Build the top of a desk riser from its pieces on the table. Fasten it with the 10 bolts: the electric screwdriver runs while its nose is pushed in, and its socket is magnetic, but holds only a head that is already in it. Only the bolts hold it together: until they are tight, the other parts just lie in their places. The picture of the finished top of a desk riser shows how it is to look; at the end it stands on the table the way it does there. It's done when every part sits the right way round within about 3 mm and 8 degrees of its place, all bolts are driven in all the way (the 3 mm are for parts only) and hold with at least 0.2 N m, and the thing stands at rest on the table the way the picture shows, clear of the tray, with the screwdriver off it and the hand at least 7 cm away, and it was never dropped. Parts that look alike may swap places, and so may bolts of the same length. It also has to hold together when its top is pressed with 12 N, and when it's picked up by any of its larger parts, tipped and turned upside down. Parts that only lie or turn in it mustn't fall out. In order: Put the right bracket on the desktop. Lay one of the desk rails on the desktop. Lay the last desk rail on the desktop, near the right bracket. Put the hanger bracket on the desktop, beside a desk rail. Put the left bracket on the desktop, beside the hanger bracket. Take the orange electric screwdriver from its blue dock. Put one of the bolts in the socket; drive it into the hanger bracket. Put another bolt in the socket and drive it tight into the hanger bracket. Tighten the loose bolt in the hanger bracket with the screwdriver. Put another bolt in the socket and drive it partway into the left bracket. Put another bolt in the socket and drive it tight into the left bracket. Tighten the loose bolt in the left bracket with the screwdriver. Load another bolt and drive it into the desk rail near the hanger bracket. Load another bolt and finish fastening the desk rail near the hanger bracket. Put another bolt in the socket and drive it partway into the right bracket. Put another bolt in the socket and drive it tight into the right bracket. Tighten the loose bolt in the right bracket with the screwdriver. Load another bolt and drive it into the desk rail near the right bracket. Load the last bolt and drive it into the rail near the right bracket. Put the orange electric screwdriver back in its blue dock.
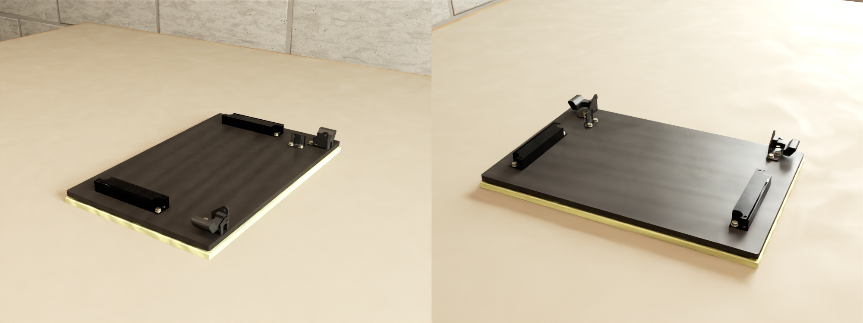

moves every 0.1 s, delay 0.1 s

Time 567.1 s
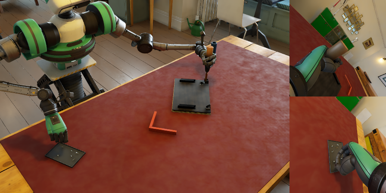C535 R414728491499600501552501415000t517541607i519550608m506544565r490542558l478541552e318660520 L584692608450497413413501550000t514453621i523456623m505454623r491466566l479464566e504691664

hold
L499500500
L499501500
L499501499
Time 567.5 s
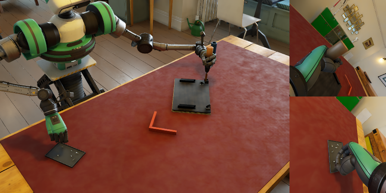C535 R414728491499600501552501415000t517541607i519550608m506544565r490542558l478541552e318660520 L584693608450497413413501550000t514453621i523456623m505454623r491466566l479464566e504691664

L499502499
L499503499
L500505499
L500505499
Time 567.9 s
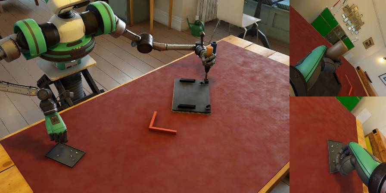C535 R414728491499600501552501415000t517541607i519550608m506544565r490542558l478541552e318660520 L584693608450498413413501550000t514453621i523456623m505454623r491466566l479464566e504691663

L500504500
hold
hold
hold
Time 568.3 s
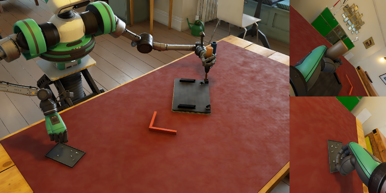C535 R414728491499600501552501415000t517541607i519550608m506544565r490542558l478541552e318660520 L584694607450499413413501550000t514453621i523456623m505454623r491466566l479464566e504691663

hold
hold
hold
hold
